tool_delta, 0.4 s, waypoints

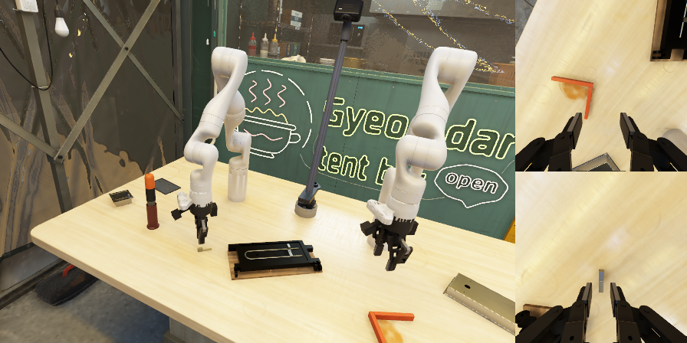R -147 653 853, 0 100 0, -35 0 94, 27. L 397 524 644, 0 100 0, -19 0 98, 54. Camera 1484, 3 42 91, 100 -8 0

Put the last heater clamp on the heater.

R503502541500500501500 L500500500500500500500
